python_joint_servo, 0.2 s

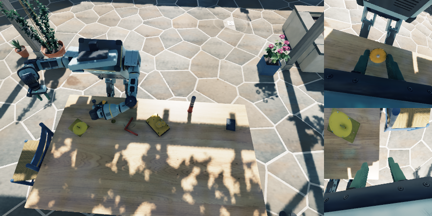R joints 127 76 -71 114 -83 107 -154, 439 -404 1037, 13 1 -99, 24 -97 3, 47. L joints 99 8 -86 80 126 -104 82, 330 -14 847, -85 1 -52, -3 100 6, 39. Torso joints 364. Base. Camera 1120 568 2187, -50 -3 -86, -7 100 0
right.servo_j([2.225, 1.322, -1.242, 1.995, -1.440, 1.868, -2.693])
right.gripper.move(0.047)
left.servo_j([1.737, 0.134, -1.503, 1.389, 2.207, -1.823, 1.430])
left.gripper.move(0.039)
torso.move(0.364)
base.move(0.000, 0.000, 0.000)

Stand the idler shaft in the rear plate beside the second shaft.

right.servo_j([2.230, 1.320, -1.240, 1.993, -1.438, 1.873, -2.691])
left.servo_j([1.794, 0.231, -1.518, 1.492, 2.200, -1.806, 1.474])
left.gripper.move(0.029)
torso.move(0.362)
